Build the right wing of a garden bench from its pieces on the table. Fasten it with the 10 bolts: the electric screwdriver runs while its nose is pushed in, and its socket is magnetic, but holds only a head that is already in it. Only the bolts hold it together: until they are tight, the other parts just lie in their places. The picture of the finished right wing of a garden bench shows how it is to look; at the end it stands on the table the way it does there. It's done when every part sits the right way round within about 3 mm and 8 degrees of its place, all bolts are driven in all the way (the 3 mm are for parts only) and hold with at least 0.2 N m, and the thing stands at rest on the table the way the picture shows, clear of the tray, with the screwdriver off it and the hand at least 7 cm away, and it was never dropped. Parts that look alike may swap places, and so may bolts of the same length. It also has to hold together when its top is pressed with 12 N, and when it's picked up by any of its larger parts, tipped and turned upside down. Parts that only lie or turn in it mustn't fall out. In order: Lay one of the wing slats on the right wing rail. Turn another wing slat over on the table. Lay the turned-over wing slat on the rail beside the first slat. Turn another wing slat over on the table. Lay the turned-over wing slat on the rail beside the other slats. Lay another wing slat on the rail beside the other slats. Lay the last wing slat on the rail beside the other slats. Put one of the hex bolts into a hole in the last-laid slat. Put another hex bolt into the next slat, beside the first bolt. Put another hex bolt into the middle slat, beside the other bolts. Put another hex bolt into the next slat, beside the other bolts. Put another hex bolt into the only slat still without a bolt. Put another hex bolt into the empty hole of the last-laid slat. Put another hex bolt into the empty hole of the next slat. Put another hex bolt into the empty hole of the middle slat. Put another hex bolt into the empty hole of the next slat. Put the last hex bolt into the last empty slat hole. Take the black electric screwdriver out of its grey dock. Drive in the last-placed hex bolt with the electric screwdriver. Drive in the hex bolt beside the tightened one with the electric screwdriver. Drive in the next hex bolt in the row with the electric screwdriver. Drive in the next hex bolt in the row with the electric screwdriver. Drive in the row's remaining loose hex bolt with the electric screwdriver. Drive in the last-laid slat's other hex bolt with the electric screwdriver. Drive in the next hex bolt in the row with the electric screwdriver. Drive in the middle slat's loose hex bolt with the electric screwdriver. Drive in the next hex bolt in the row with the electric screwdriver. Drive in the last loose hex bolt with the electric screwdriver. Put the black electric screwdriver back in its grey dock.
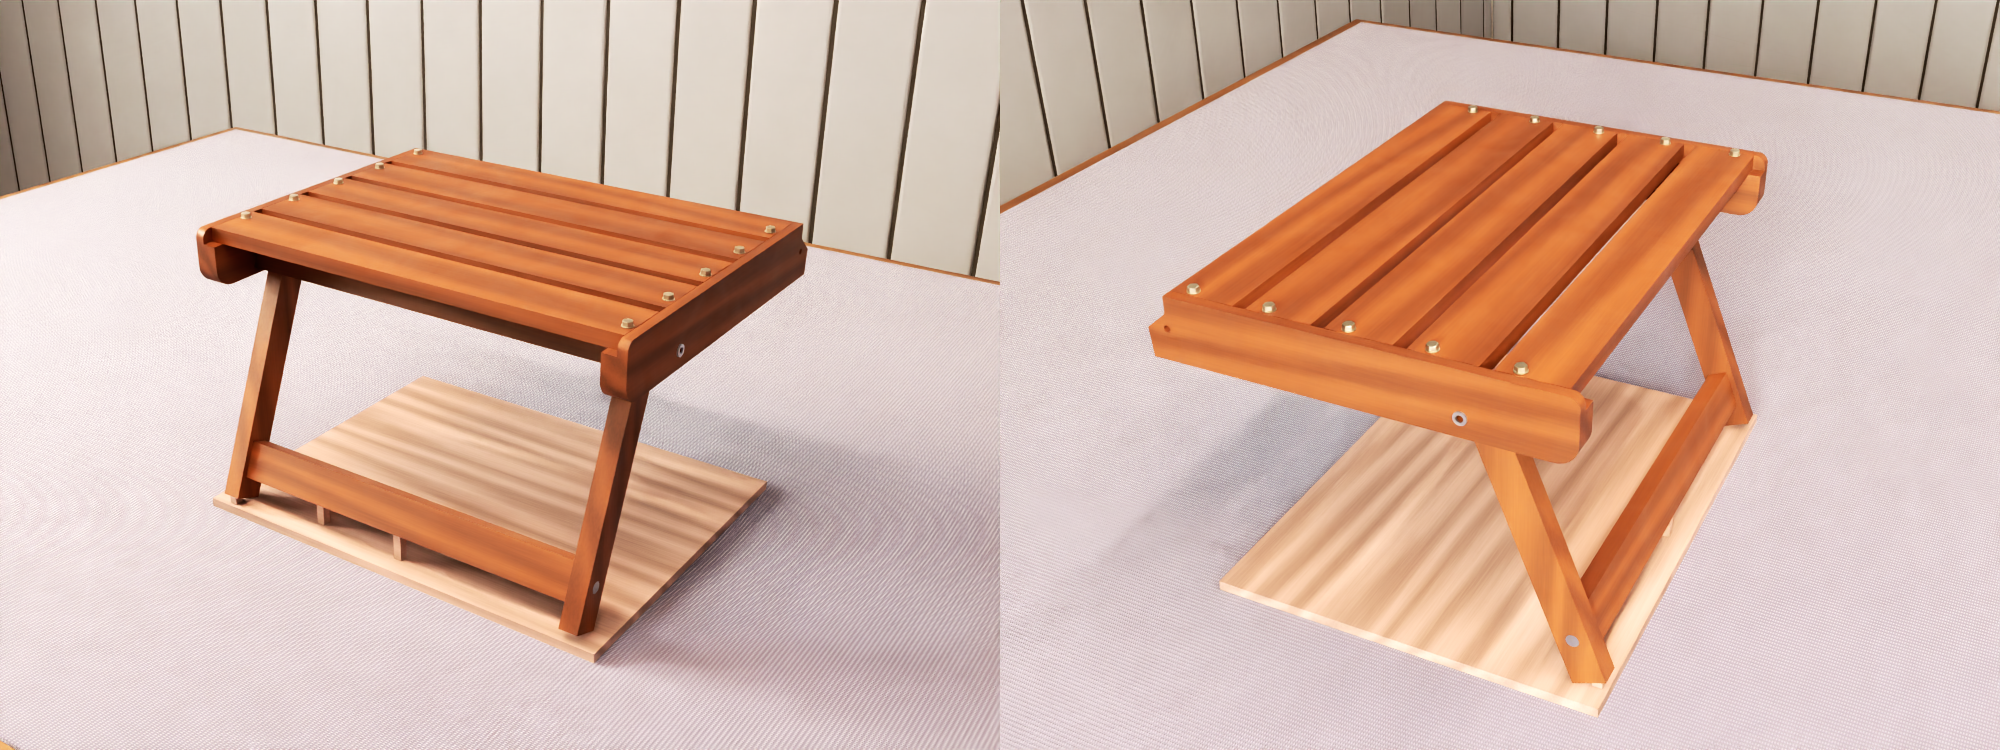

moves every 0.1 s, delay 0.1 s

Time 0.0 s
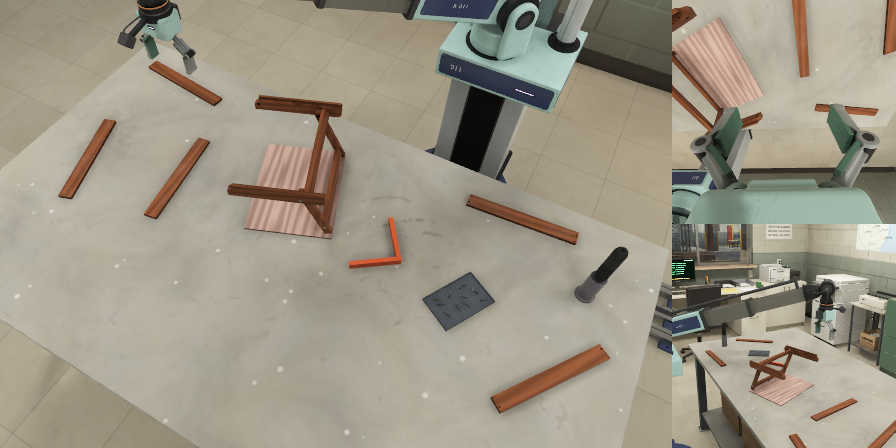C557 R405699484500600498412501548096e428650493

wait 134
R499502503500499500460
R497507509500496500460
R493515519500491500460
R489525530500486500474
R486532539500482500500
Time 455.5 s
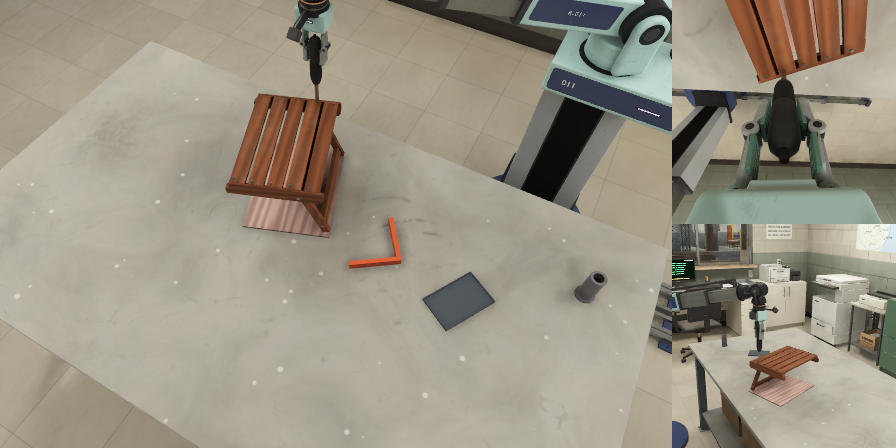C557 R485709504500600500408500540030e509657506

hold
R500505500
hold
hold
hold
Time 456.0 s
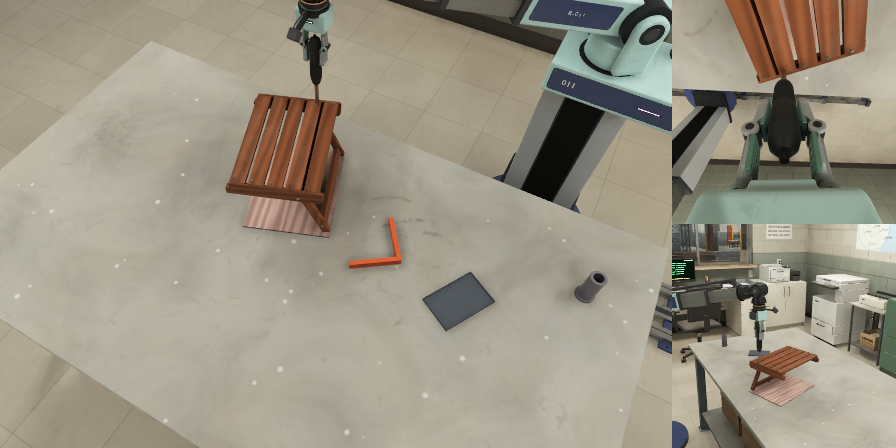C557 R485709504500600500408499539030e510657506

hold
hold
hold
hold
hold
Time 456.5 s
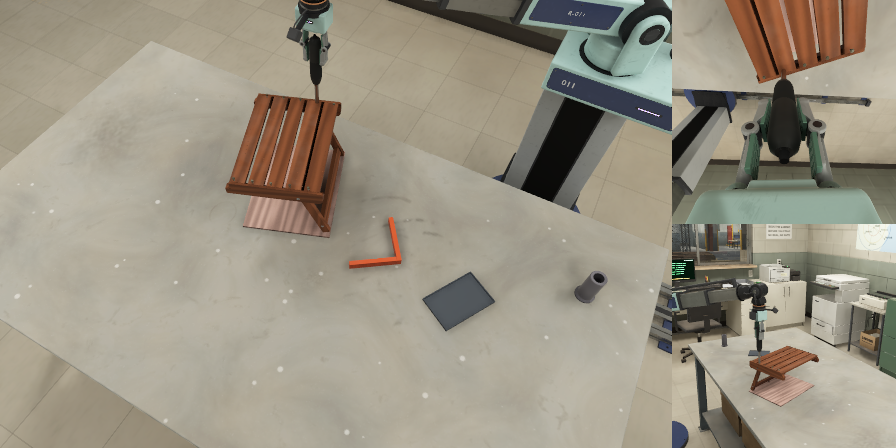C557 R485709504500600500408499540030e510657506

hold
hold
hold
hold
hold
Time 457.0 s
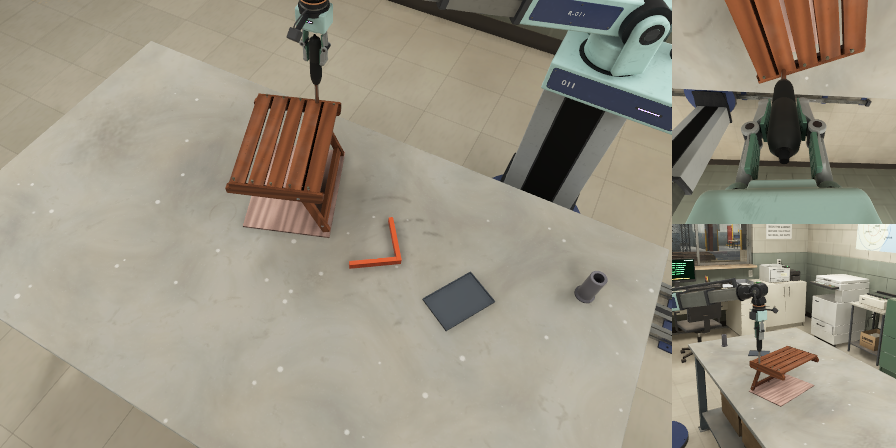C557 R485709504500600500408499540030e510657506

hold
hold
hold
hold
hold
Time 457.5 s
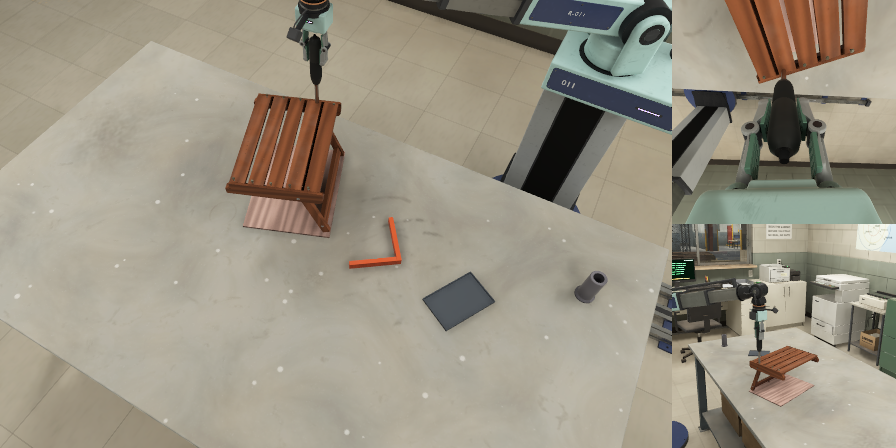C557 R485709504500600500408499540030e510657506

hold
hold
hold
hold
hold
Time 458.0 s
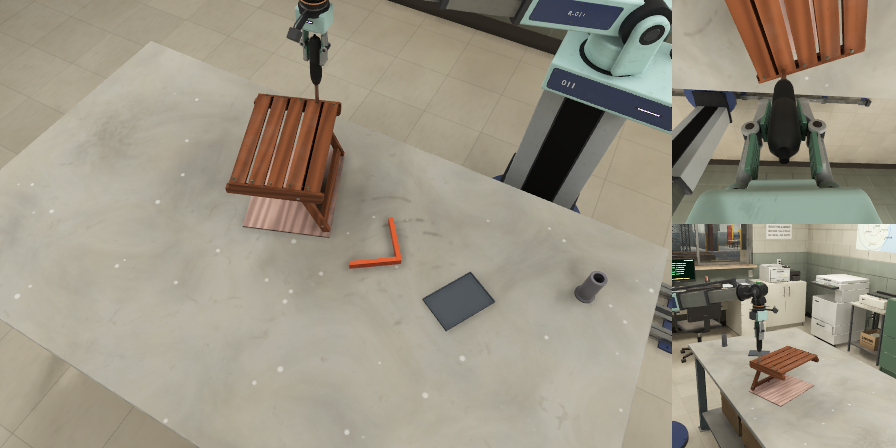C557 R485709504500600500408499540030e510657506

hold
hold
hold
hold
hold
hold
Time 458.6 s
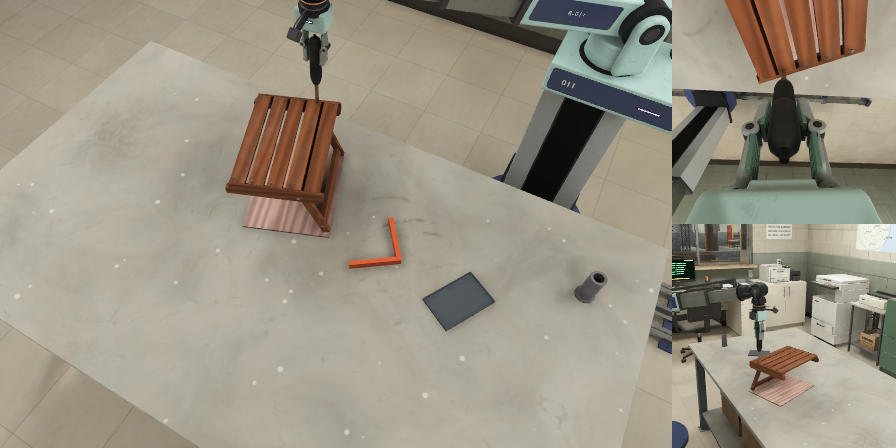C557 R485709504500600500408499540030e510657506

hold
hold
hold
hold
hold
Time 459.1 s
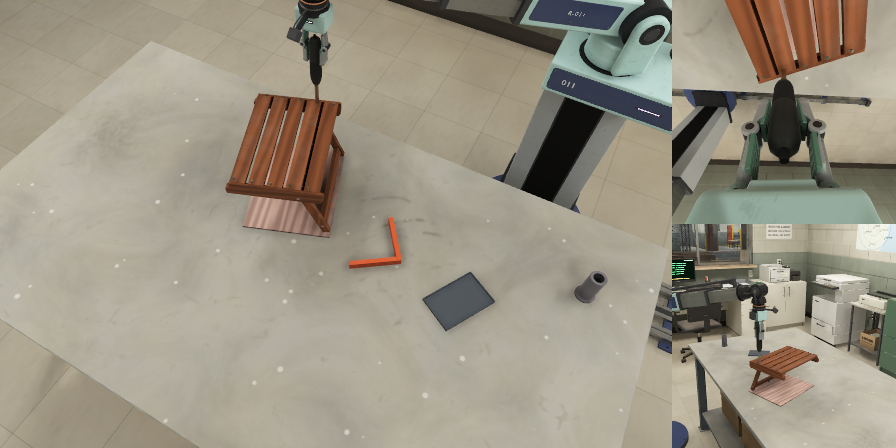C557 R485709504500600500408499540030e510657506

hold
hold
hold
hold
hold
hold
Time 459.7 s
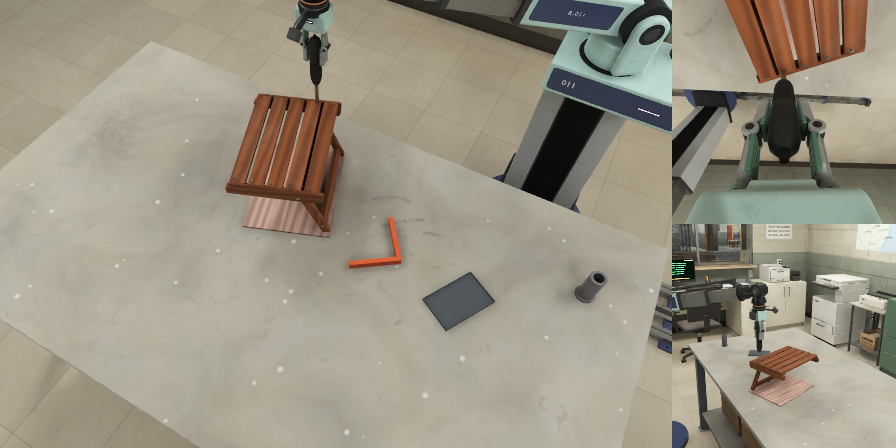C557 R485709504500600500408499540030e510657506

hold
hold
hold
hold
hold
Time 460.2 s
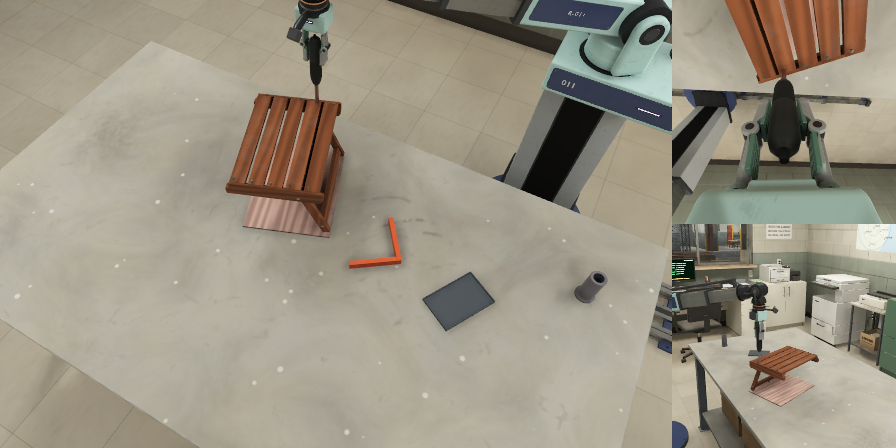C557 R485709504500600500408499540030e510657506

hold
hold
hold
hold
hold
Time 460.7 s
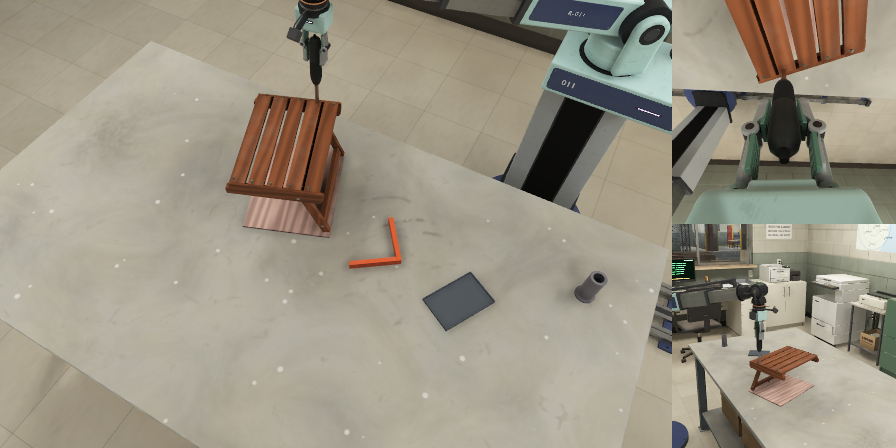C557 R485709504500600500408499540030e510657506

hold
hold
hold
R500502500
R500489500
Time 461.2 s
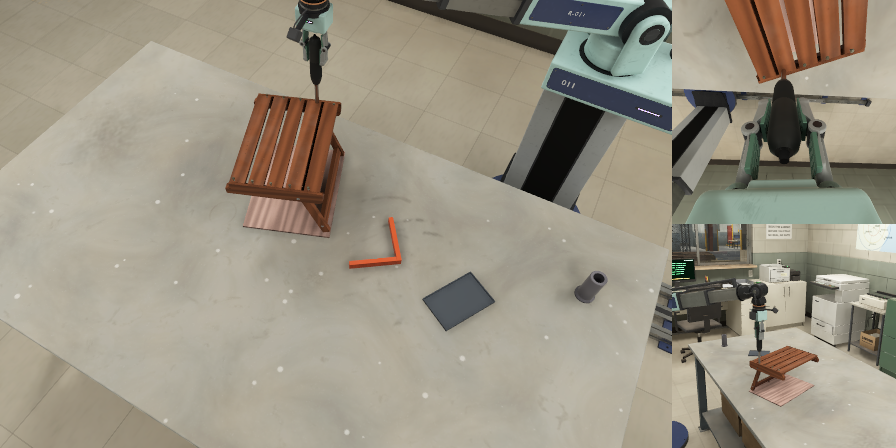C557 R485709504500600500408499540030e510657506

R498477501
R492475502
R485480503
R477490503
R474497503
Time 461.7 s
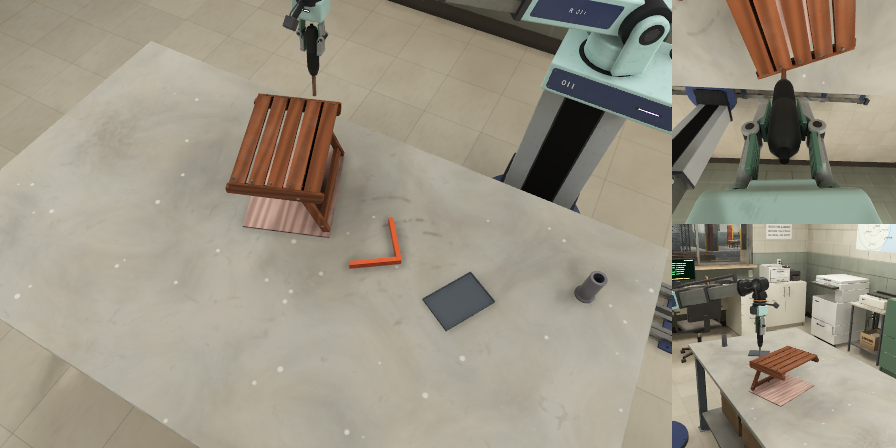C557 R482701504500600500408500540030e507651506

R479500503
R486500502
R493500501
hold
hold
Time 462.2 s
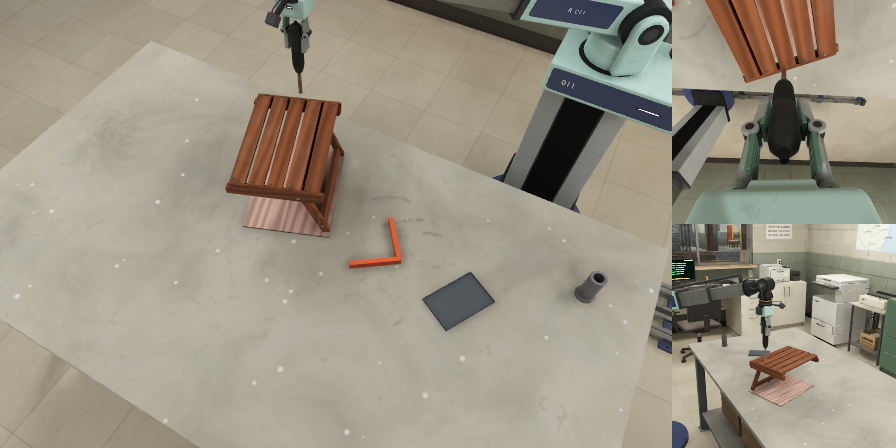C557 R474701505500600500408500540030e499650507

hold
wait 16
R501501499
R501504499
R501505499
R500505499
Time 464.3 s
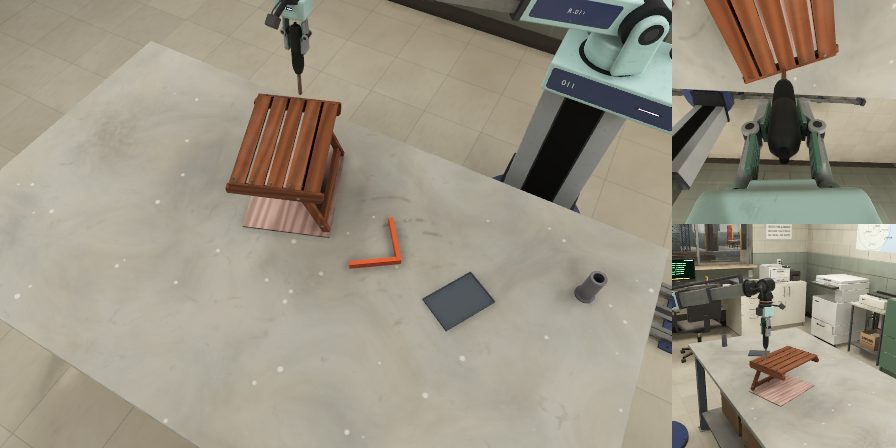C557 R474702505500600500408500540030e499651507

R500503500
R500502500
R500501500
R500502500
R500503500
